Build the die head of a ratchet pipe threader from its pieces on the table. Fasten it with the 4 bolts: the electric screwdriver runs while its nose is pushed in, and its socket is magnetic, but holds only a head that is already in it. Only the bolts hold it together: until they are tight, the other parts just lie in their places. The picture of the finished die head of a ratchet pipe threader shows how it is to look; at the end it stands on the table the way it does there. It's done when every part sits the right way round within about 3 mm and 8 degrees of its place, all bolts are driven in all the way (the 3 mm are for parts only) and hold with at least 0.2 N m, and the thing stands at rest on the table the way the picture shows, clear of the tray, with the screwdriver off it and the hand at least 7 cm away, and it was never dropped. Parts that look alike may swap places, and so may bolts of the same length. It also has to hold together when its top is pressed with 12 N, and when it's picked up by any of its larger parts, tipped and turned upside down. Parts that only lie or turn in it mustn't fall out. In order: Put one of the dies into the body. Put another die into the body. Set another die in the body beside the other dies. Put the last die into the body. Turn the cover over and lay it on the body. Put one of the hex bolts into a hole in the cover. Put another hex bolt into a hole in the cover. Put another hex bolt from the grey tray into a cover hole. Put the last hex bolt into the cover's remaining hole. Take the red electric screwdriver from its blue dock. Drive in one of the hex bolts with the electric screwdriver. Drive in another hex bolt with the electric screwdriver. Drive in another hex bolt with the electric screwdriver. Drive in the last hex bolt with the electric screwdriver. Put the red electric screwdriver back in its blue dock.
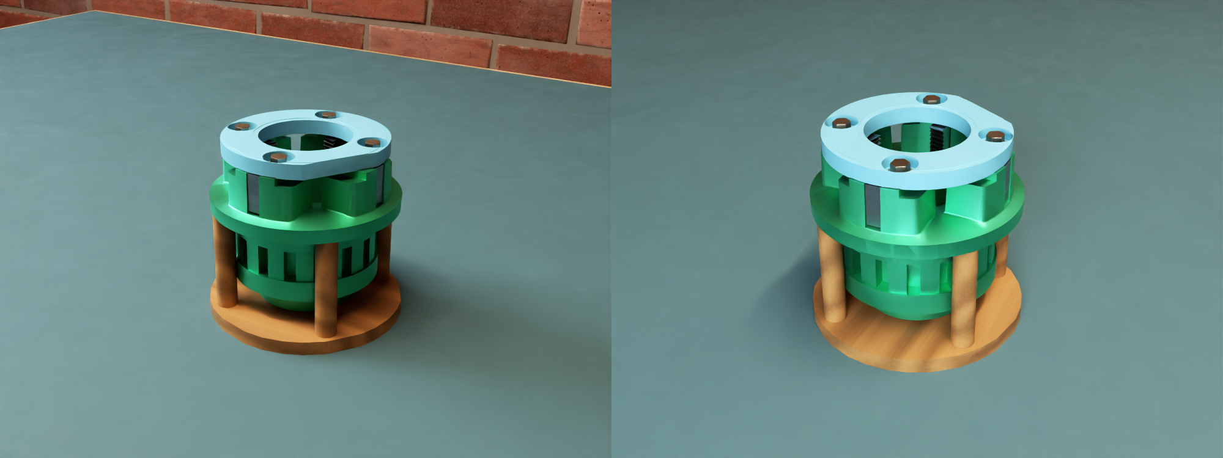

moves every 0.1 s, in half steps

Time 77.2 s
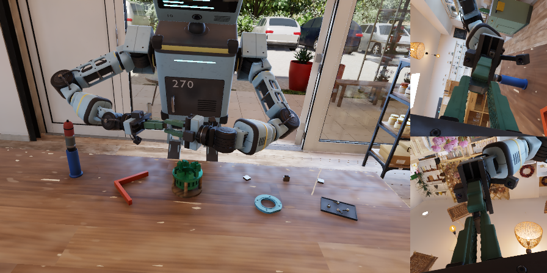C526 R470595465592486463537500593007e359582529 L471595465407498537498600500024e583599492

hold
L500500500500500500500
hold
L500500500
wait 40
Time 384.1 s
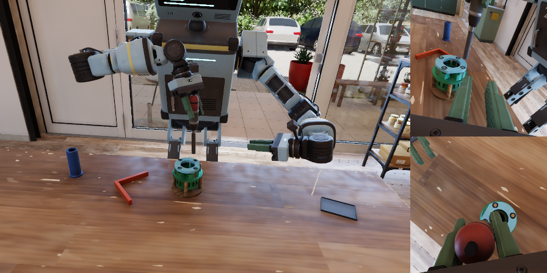C526 R497582458535587466429501430032e403551481 L542602448411520541541497591018e605591502

R432470503510532502500
R408486507516544504500
R392494507518550506500
R386496507516554506500
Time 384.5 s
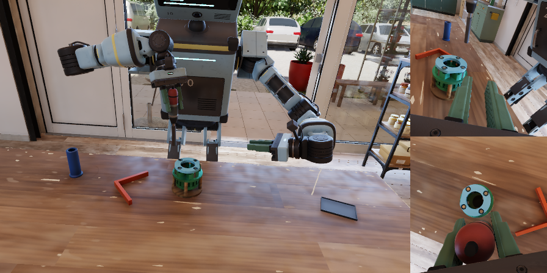C526 R477578459521592467410505457032e393547486 L542602448411520541541497591018e605591502

R384498507512556506500
R384498507510556506500
R382498507510556506500
R380498507508558508500e439488549
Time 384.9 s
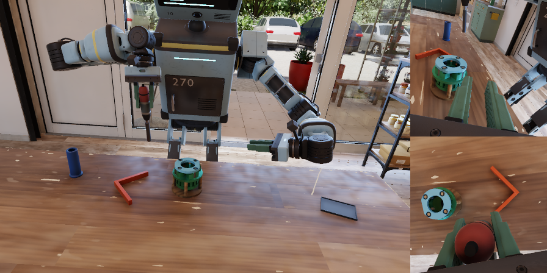C526 R452578461504595469400503498032e379546495 L542602448411520541541497591018e605591502

R382496507504558508500
R384494507502558508500e445486555
R382496509500558508500e447478559
R386494509496556508500
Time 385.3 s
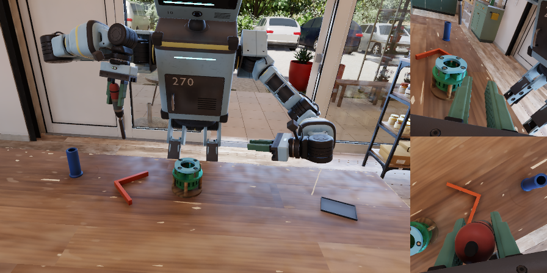C526 R426578462485595472408498540032e367543507 L542602448411520541541497591018e605590502

R384496511494556510500
R386492509492556510500e461498558
R384496509492556510500
R386494509488554510500
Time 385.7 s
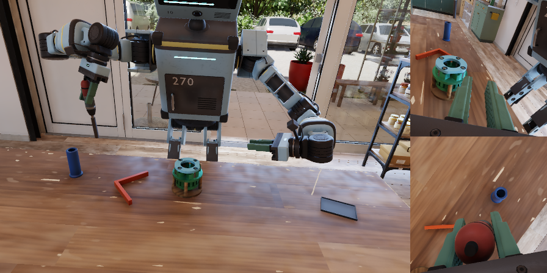C526 R402577464468592476432496573032e358542519 L542602448411520541541497591018e605590502

R392500509488552510500
R400502509486548510500
R426516505490534508500
R454534501494520506500
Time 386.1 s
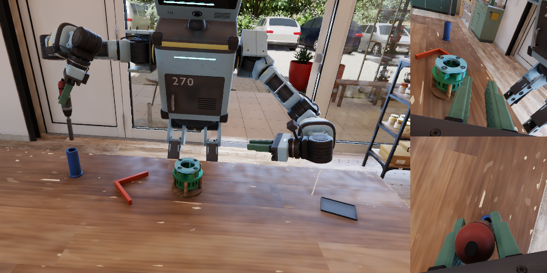C526 R383579465456587480457500590032e353545529 L542602448411520541541497591018e605590502

R480548500496510504500
R496556500
R502564500
R504568500
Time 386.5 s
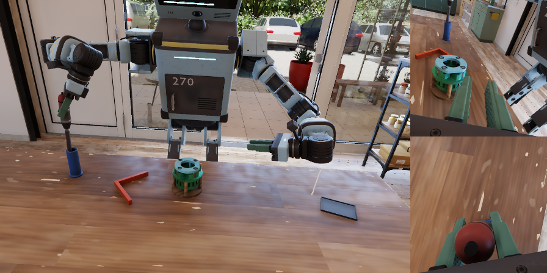C526 R382590465454586479460501592032e353549531 L542602448411520541541497591018e605590502

R502576502
R496602498e498520502
R496568496
R502546500
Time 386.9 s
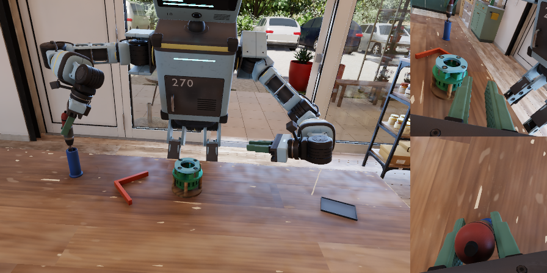C526 R382607465454587480460500592032e353552531 L542602448411520541541497591018e605591502

R502530500
R502520500
R500508500
hold
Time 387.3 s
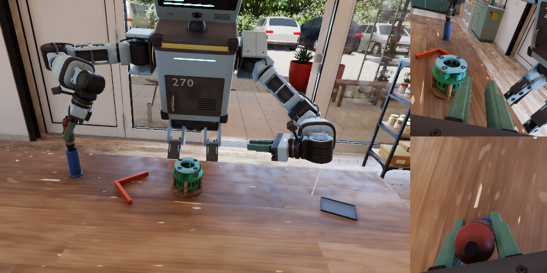C526 R382611465454587480460500592032e353554531 L542602448411520541541497591018e605591502

hold
hold
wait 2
R502502500
R502508500
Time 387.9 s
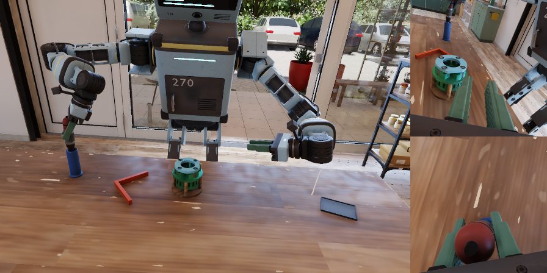C526 R382611465454587480460500592032e353554531 L542602448411520541541497591018e605591502

R502508500
R502506500
R500504500
R500504500
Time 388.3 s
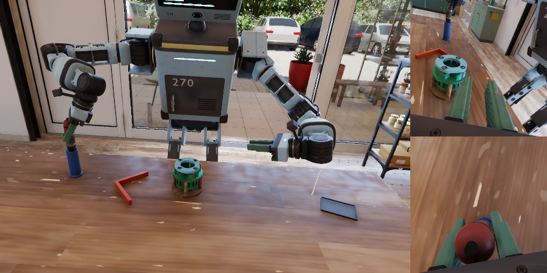C526 R382613465454587480460500592032e353554531 L542602448411520541541497591018e605591502

R500504500
R500504500
R502504500
hold
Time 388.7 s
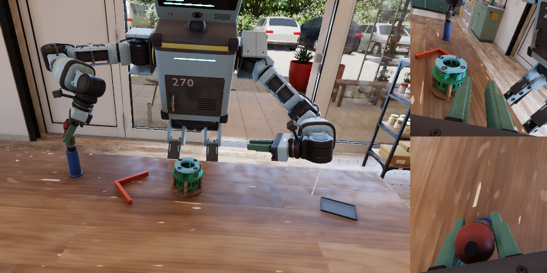C526 R382614465454587480460500592032e353555531 L542602448411520541541497591018e605591502

R500498500
hold
hold
hold
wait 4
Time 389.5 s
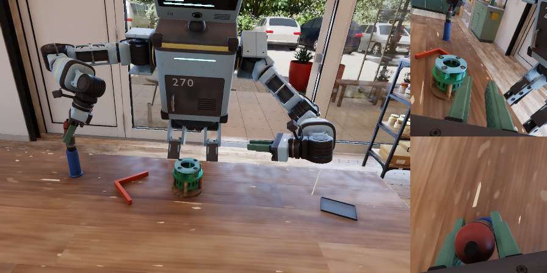C526 R382614465454587480460500592032e353555531 L542602448411520541541497591018e605591502

R502498498500500500530
R502500498
hold
hold
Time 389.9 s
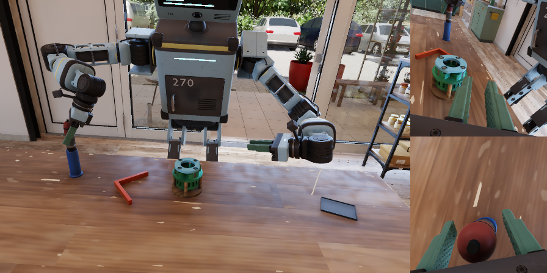C526 R382614465454587480460500592062e353555530 L542602448411520541541497591018e605591502

hold
R500498502
R502494502
R510482504
R518466508
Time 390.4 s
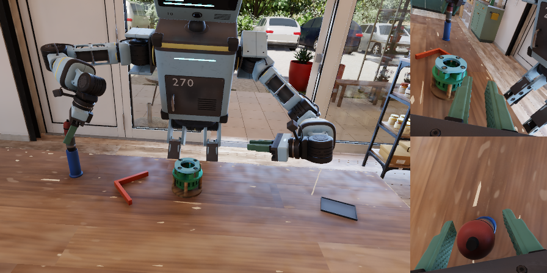C526 R382613465454587480460500592062e353554530 L542602448411520541541497591018e605591502

R528448512
R534438514
R534438514
R530446512
